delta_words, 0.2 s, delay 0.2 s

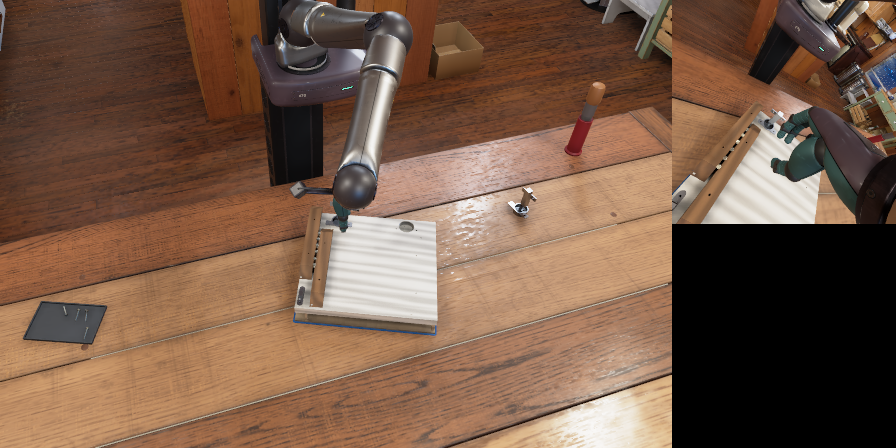R 26 916 857, -1 100 2, 2 -2 100, 32, tips 15 24 125, 24 71 126, 6 70 125, -10 40 66, -22 39 60. Base. Camera 1087, 1 74 68, 100 -1 0

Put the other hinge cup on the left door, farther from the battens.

R right 67 down 9 near 2 tipnear 6 cw 6 tipleft 1 open 1t500499500i500501500m500500501r500500500l500500500
